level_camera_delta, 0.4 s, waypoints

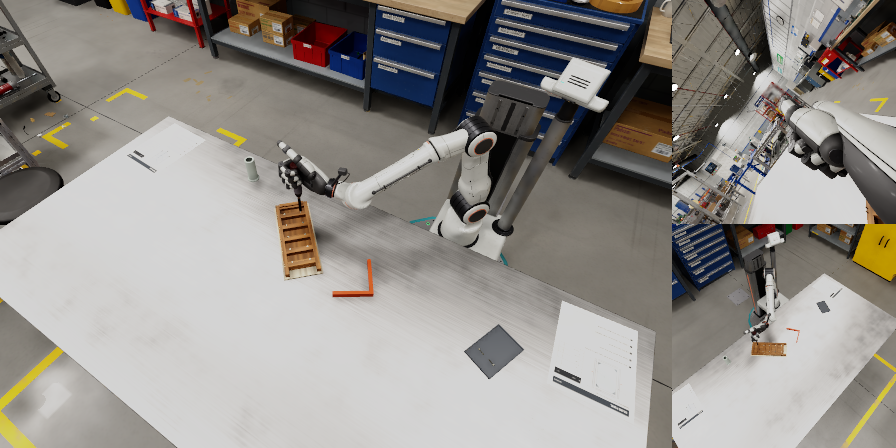R -218 839 872, -95 -6 -32, -31 -8 95, 0, tips 79 141 111, 31 54 85, 7 51 77, -17 53 68, -39 54 86. Base. Camera 1847, 0 78 63, 100 0 0

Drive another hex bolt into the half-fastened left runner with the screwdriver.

R499505500500500500500t500501500i500503498m500503502r500500499l500501498 B500500500
